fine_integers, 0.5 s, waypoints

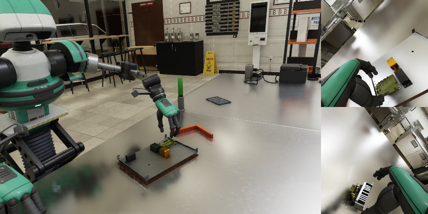R 577 -362 115, 2 -13 -99, 99 16 0, 89, tips 15 -6 124, 24 99 126, 7 99 126, -10 40 66, -21 39 60. L 587 222 78, -1 -1 -100, -96 29 0, 52, tips 15 -13 124, 24 -80 125, 6 -80 125, -10 -40 66, -22 -39 59. Base. Camera 1040 -516 484, -52 79 -32, 85 53 -6
57660,-36190,11452,19640,23157,-1383,8927,1516,-561,12430,2385,9881,12560,669,9852,12568,-958,4043,6611,-2094,3920,5975,58693,22185,7780,18648,-25155,22,5153,1496,-1343,12446,2418,-7964,12517,598,-8028,12531,-1036,-4032,6562,-2163,-3892,5911,0,0,0

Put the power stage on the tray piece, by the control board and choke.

57732,-36828,6997,19661,23096,-1315,8974,1519,-593,12424,2393,9900,12555,675,9871,12567,-957,4042,6620,-2082,3922,5985,58699,22183,7774,18648,-25155,18,5127,1505,-1329,12446,2415,-7966,12519,594,-8037,12529,-1036,-4035,6531,-2070,-3889,5826,9,2,1
